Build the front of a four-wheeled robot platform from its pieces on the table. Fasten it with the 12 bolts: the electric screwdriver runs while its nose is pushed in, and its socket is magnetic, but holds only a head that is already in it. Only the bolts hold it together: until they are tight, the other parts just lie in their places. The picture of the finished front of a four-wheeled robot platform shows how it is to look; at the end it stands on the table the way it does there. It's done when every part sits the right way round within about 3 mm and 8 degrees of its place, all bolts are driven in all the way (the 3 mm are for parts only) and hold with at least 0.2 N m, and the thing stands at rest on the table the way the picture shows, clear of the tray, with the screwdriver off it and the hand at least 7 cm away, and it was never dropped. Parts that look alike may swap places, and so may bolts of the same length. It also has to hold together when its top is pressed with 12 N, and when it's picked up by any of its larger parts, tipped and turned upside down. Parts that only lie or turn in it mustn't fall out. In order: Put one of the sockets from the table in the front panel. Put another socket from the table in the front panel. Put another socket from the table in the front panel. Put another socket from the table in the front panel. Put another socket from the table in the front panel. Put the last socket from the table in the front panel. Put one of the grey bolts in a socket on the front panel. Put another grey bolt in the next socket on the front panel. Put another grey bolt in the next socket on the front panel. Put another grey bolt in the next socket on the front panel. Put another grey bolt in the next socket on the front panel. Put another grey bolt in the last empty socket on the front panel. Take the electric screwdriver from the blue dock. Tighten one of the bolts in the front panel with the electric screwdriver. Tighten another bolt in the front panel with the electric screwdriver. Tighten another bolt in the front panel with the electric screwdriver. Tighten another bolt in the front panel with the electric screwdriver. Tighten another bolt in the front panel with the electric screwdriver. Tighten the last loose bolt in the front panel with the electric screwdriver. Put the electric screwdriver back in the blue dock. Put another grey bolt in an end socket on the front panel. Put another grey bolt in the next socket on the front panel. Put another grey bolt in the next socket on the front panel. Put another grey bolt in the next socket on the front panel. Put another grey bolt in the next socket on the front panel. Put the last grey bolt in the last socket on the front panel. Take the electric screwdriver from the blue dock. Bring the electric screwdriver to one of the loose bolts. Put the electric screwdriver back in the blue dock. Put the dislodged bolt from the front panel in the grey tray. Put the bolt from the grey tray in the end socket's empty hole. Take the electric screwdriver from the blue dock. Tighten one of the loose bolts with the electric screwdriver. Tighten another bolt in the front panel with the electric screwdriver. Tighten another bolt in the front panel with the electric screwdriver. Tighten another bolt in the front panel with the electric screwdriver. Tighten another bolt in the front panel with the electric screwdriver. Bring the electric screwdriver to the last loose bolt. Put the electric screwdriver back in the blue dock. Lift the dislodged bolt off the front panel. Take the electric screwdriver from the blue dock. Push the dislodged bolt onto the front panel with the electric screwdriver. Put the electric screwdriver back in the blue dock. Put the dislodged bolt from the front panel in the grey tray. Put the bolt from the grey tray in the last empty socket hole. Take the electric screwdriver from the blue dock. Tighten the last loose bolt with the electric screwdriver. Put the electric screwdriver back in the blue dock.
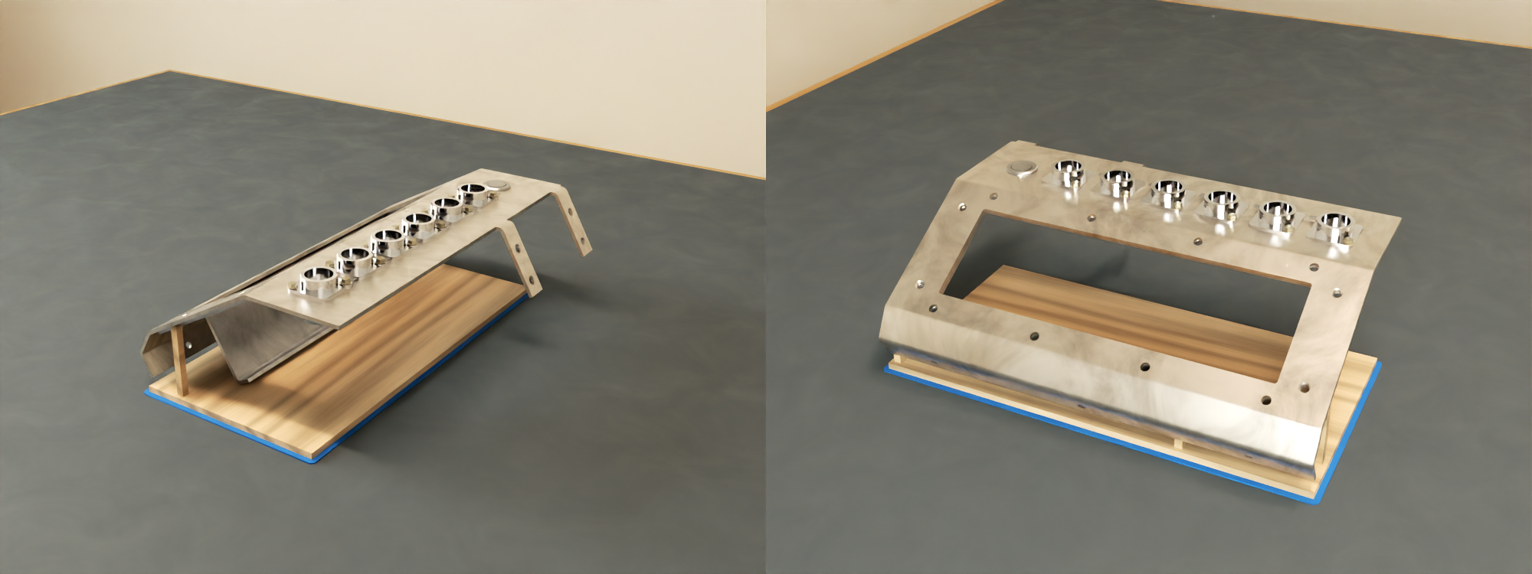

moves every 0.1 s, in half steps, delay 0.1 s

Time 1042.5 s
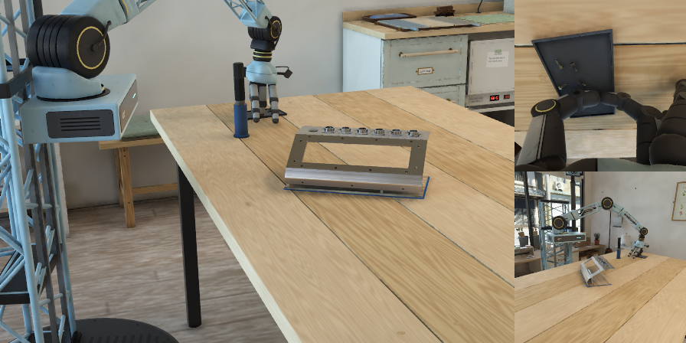C517 R498640847488599496519498402000t500487658i530623658m500510660r470623658e455507768

Ri500496504r500495505
Ri500495504r500497503
Rr500495504
Rr500499501
Ri500497502
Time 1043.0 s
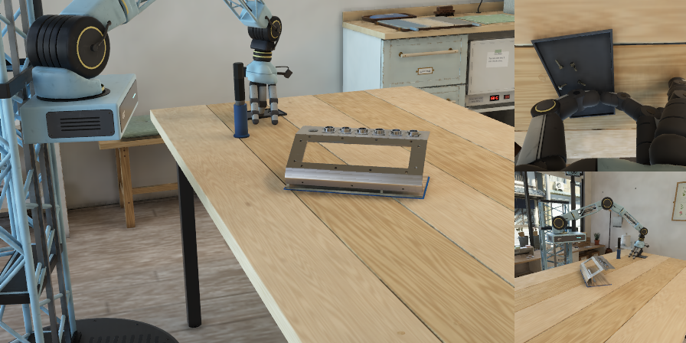C517 R498640847488599496519498402000t500487658i530617664m500510660r470614666e454507768

hold
hold
R500494500501498498500
R498484499501496493500
R490480499501490480500e466462500
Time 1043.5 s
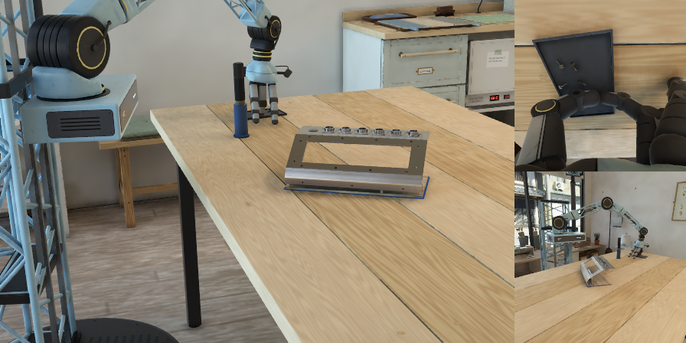C517 R498639847490599496520498402000t500487658i530615665m500510660r470619662e454506768

R477486496500484466500
R470490496499480457500
R464494493501482459500
R462502492502484463500
R472506493502490476500
